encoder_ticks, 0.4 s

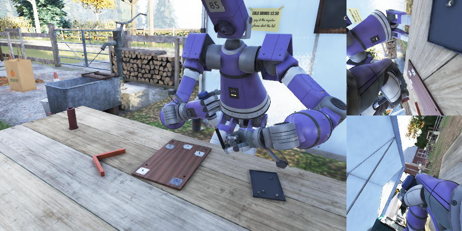R joints 62 5 -30 89 121 -50 22, 475 133 288, -56 72 41, 81 57 10, 0, tips 35 64 103, 20 38 68, 5 37 67, -9 34 62. L joints 74 52 -45 87 127 -84 -162, 485 146 96, 38 -80 -46, 92 38 9, 0, tips 19 -41 106, 19 -53 107, 6 -45 63, -10 -43 56. Torso joints 354. Base. Camera 1186 430 498, -77 -54 -35, -58 82 0
2753,2100,1704,3059,3429,1480,2295,0,35,64,103,20,38,68,5,37,67,-9,34,62,2884,2636,1536,3037,3489,1088,200,0,19,-41,106,19,-53,107,6,-45,63,-10,-43,56,354,0,0,2048

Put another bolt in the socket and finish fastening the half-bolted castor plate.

2751,2100,1704,3060,3430,1482,2298,0,35,66,102,21,45,58,5,44,58,-10,44,54,2865,2641,1539,3028,3487,1085,176,0,18,-43,105,19,-51,106,6,-44,67,-10,-42,59,354,0,0,2048
